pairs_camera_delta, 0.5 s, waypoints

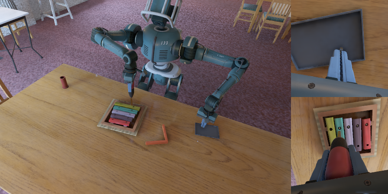R -87 -56 1127, -4 73 68, -18 67 -72, 35. L 373 180 1209, -3 74 67, -82 -40 41, 2. Base. Camera 1718, 3 -74 -67

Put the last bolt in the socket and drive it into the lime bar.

R: position x=+34 y=-20 z=-17 rotation rx=-0.6 ry=+5.8 rz=+5.5 grip=-35 | L: position x=-15 y=-35 z=-23 rotation rx=+4.8 ry=-16.2 rz=-9.6 grip=-2 | base forward=+0 left=+0 turn_left=+0.0
